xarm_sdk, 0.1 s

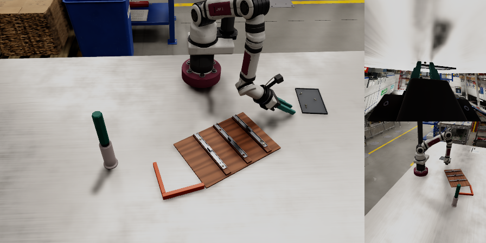R 239 327 774, -10 82 -57, -99 -12 1, 21. Camera 1082 -115 1591, -70 2 -72, 3 100 0
arm.set_servo_cartesian([238.6, 326.6, 773.9, 179.4, 55.3, -83.4])
arm.set_gripper_position(223)

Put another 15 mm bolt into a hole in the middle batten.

arm.set_servo_cartesian([238.9, 325.7, 772.9, 179.6, 54.8, -83.3])
arm.set_gripper_position(18)
